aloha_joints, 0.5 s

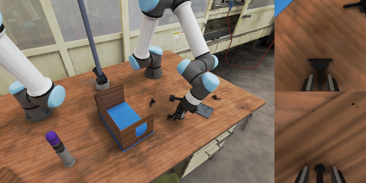R joints -42 15 123 137 90 -44, 498 -639 804, 0 0 -100, -4 100 0, 36. L joints -3 20 116 119 76 38, 516 256 789, -27 -25 -93, -68 73 0, 21. Camera 861 -183 1394, -67 38 -64, 50 87 -2
[-0.060, 0.349, 2.021, 2.073, 1.332, 0.657, 0.24, -0.738, 0.257, 2.146, 2.399, 1.572, -0.776, 0.43]

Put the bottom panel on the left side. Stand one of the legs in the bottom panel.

[-0.060, 0.349, 2.024, 2.078, 1.332, 0.657, 0.24, -0.738, 0.256, 2.146, 2.399, 1.572, -0.776, 0.03]
